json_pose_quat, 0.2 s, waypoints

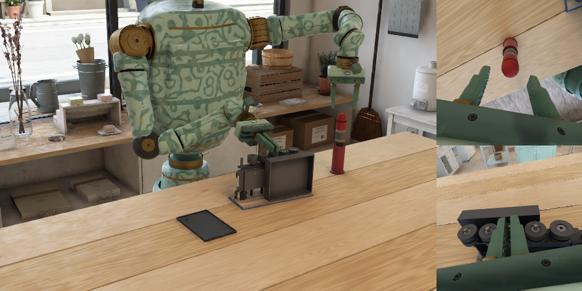R 462 20 146, 96 -1 -27, 1 -100 7, 6. L 450 315 230, 0 1 -100, -65 -76 -1, 56. Base. Camera 1655 -979 680, -78 53 -32, 56 83 1
{"right": {"position": [0.462, 0.020, 0.146], "rotation": [0.026, 0.795, 0.024, 0.606], "gripper": 0.006}, "left": {"position": [0.450, 0.315, 0.230], "rotation": [0.004, -0.939, 0.345, 0.002], "gripper": 0.056}, "base": [0.000, 0.000, 0.000]}

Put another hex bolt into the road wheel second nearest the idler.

{"right": {"position": [0.462, 0.021, 0.144], "gripper": 0.000}}
